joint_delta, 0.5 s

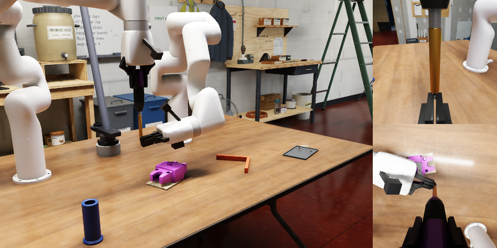R joints 41 -14 1 112 0 82 36, 360 -60 346, 0 -1 -100, 10 -99 1, 32. L joints 25 19 -3 136 93 80 -154, 365 -38 146, -26 -95 -16, -96 27 0, 3. Camera 1303 -649 472, -75 62 -24, 64 77 -2

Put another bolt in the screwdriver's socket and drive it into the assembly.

R501506503496500499504468 L454547455390306572536506
